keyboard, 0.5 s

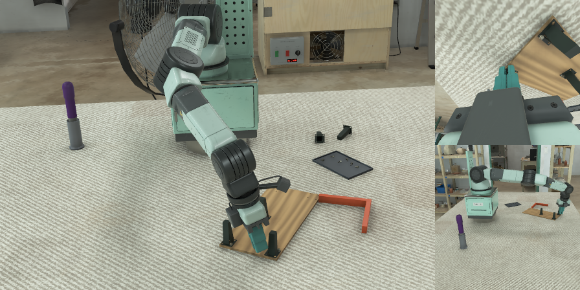R 58 799 1185, 23 97 8, -32 0 95, 5. Camera 840, -2 42 91, 100 4 0

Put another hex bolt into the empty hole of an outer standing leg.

> d2 f5
